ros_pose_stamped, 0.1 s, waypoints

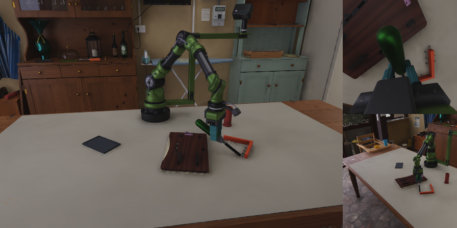R 420 220 70, -5 7 -100, -75 65 8, 32. Camera 1257 -93 507, -92 14 -36, 15 99 0
pose: {position: {x: 0.4195, y: 0.2200, z: 0.0701}, orientation: {x: 0.415, y: -0.909, z: -0.041, w: 0.009}}
gripper: {position: 0.0325}

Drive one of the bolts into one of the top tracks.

pose: {position: {x: 0.4189, y: 0.2197, z: 0.0707}, orientation: {x: 0.416, y: -0.909, z: -0.041, w: 0.010}}
gripper: {position: 0.0225}
